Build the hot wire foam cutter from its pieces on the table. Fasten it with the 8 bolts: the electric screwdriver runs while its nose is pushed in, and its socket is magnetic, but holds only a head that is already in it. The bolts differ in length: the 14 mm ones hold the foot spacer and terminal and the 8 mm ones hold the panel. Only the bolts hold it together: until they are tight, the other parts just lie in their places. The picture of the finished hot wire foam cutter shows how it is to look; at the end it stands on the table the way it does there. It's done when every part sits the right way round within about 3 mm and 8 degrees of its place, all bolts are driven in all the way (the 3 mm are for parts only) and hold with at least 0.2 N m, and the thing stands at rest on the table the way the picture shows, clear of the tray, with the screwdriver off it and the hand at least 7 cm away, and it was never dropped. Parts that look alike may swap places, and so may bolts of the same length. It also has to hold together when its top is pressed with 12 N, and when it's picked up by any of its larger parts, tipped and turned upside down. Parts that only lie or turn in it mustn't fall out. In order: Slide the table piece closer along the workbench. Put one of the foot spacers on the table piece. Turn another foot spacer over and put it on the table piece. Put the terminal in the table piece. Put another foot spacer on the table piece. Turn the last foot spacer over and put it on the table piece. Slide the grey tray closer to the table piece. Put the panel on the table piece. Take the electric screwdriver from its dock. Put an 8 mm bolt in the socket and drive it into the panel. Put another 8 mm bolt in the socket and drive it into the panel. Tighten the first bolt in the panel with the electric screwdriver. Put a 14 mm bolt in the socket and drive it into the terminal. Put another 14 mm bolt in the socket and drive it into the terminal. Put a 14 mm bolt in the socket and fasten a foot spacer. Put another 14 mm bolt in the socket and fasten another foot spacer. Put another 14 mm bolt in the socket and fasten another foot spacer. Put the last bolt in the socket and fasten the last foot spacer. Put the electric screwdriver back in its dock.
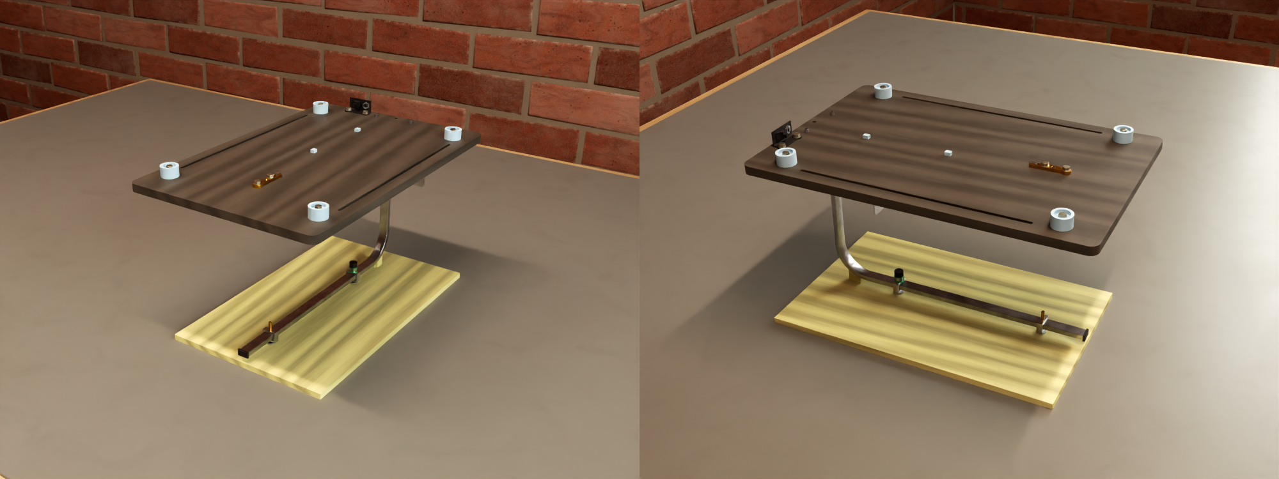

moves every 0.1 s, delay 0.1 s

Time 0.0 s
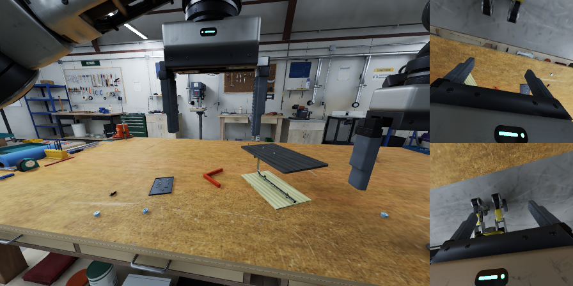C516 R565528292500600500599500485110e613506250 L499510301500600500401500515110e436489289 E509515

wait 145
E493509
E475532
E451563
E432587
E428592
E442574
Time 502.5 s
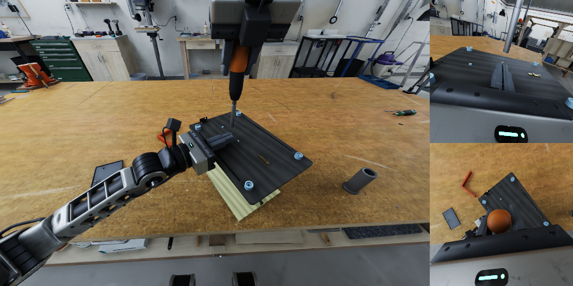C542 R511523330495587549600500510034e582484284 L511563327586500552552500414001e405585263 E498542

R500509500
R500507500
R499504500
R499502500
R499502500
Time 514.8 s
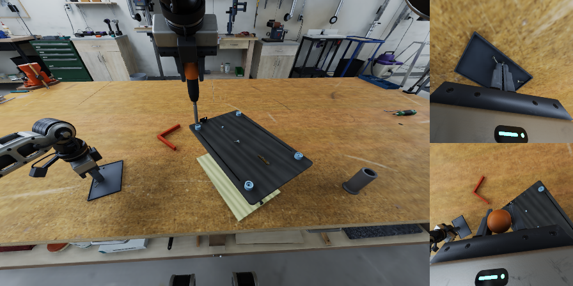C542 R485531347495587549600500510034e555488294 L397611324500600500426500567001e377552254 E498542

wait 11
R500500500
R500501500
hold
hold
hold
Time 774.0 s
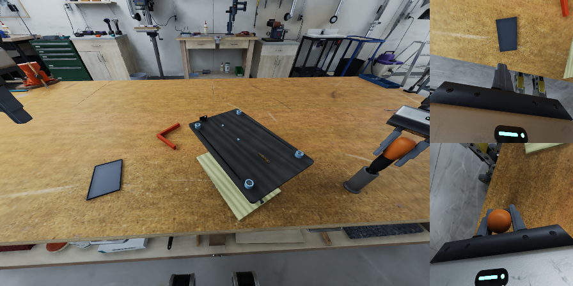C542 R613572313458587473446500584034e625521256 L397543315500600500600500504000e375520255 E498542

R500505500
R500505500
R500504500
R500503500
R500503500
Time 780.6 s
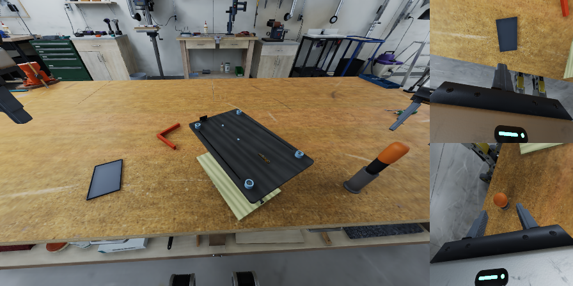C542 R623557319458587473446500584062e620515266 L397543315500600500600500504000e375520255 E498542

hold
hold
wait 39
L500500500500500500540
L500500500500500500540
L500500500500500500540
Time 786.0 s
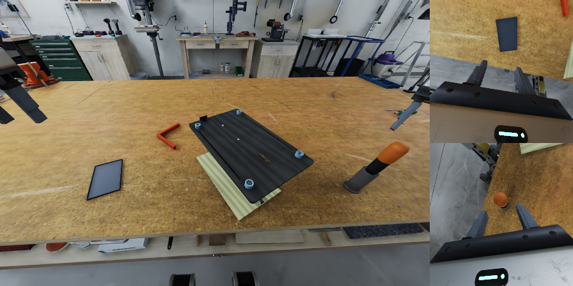C542 R623557319458587473446500584062e620515266 L397543315500600500600500504059e375520255 E498542

done
